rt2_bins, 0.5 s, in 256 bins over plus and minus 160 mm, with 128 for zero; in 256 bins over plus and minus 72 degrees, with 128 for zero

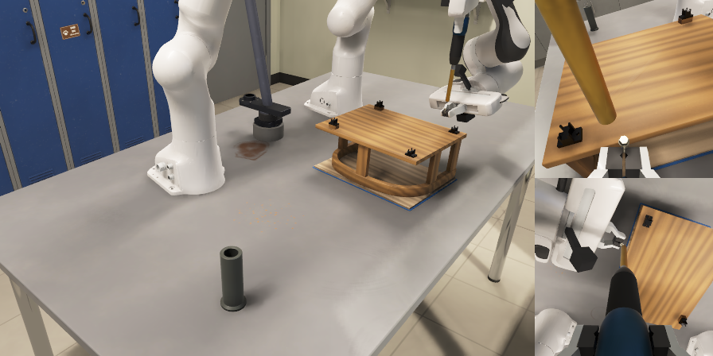R 507 138 390, 1 0 -100, 18 -98 0, 34. L 510 153 161, -25 -93 -27, -93 31 -18, 2. Camera 938 -1093 620, -58 67 -47, 76 65 0

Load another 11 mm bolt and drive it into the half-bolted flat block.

0 128 128 128 128 128 128 254 129 125 130 126 145 131 255
